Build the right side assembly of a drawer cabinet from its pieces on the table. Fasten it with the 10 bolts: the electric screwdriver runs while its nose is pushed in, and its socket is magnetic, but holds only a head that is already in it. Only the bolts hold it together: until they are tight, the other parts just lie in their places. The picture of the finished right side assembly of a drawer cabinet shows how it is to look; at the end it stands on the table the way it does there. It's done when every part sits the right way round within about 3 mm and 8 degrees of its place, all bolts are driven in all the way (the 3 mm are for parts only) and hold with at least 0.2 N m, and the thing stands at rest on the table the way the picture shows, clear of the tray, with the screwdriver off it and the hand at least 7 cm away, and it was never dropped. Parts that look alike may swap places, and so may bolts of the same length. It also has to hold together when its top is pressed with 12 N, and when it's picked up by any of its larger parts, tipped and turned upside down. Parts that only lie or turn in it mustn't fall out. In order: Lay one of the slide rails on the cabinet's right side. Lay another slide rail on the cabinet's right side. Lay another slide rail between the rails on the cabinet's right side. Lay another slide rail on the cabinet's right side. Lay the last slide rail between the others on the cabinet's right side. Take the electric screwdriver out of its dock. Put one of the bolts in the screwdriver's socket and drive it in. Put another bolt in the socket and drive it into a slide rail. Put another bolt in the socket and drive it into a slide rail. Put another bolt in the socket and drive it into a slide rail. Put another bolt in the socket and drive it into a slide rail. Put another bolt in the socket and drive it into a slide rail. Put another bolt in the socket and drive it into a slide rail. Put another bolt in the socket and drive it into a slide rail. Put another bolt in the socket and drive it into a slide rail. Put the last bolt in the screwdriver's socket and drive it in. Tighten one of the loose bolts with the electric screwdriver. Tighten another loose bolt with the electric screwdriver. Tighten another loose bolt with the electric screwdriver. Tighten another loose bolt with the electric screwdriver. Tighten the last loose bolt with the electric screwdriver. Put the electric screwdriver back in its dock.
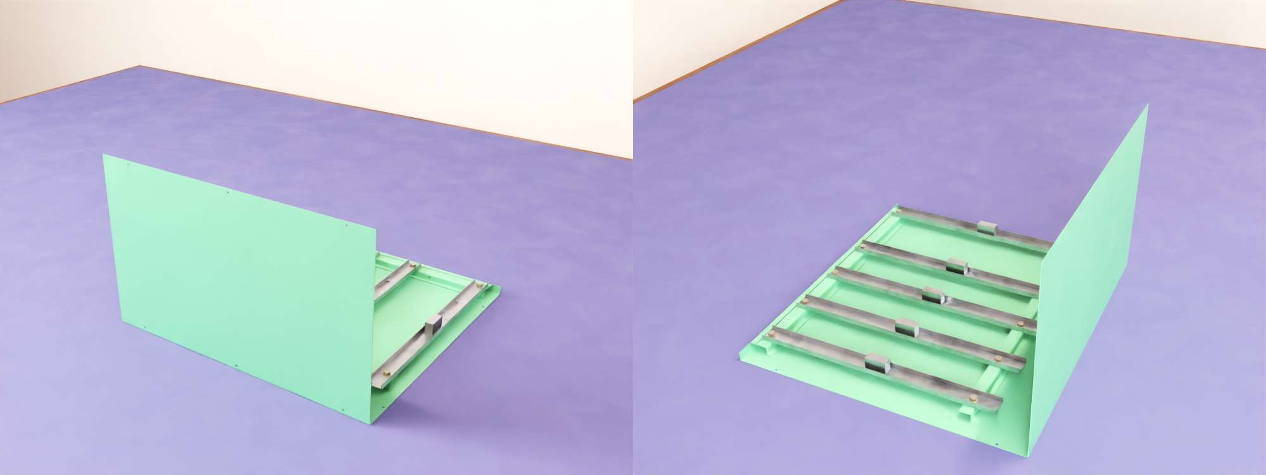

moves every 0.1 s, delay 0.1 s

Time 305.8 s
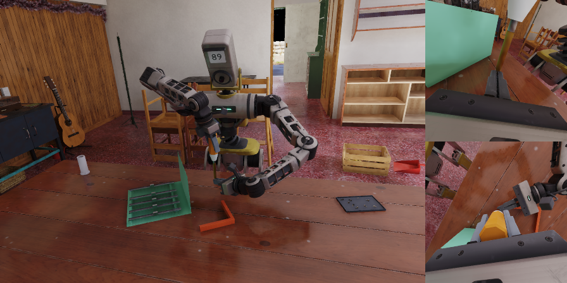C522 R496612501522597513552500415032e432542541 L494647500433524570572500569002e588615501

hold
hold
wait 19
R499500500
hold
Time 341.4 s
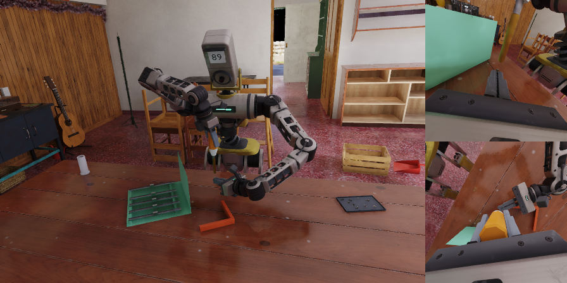C522 R496606501522597513552499415032e430542542 L494646500431515571572500569002e587618502

R500499500 L499496501
L499497501
L499498500500500500500
L500500500
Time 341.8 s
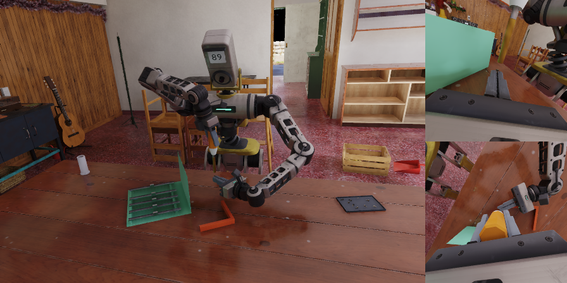C522 R496606501522597513552499415032e430542542 L493644500431502572572500569002e586621503

hold
hold
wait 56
R499500500
R499501500
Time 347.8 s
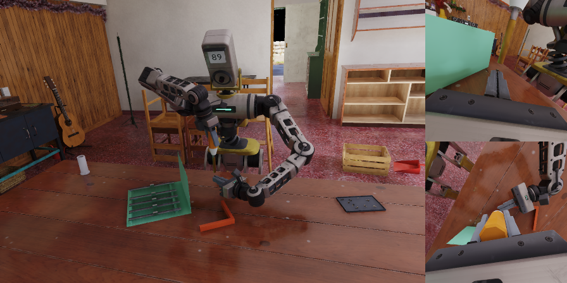C522 R496606501522597513552499415032e430542542 L493644500431502572572500569002e586621503

hold
R500501500
hold
R500501500
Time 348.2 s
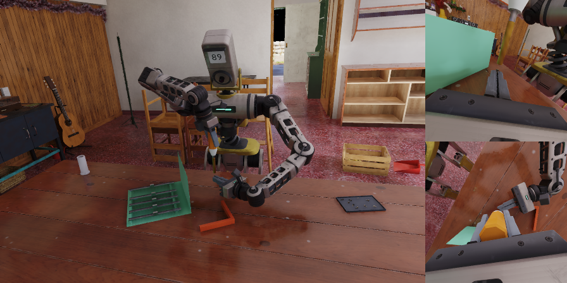C522 R496607501522597513552499415032e430542542 L493644500431502572572500569002e586621503

hold
R500500500
R499500500 L500499500
hold
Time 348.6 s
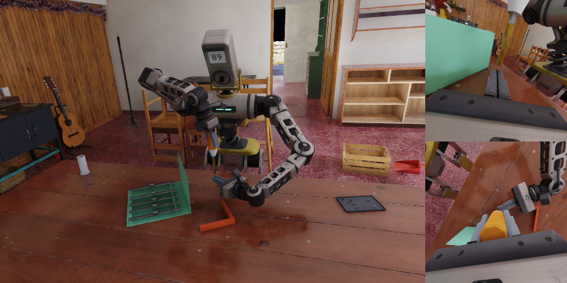C522 R496607501522597513552499415032e430542542 L493644500431502572572500569002e586621503

R500500500
R500500500
R500501500
hold
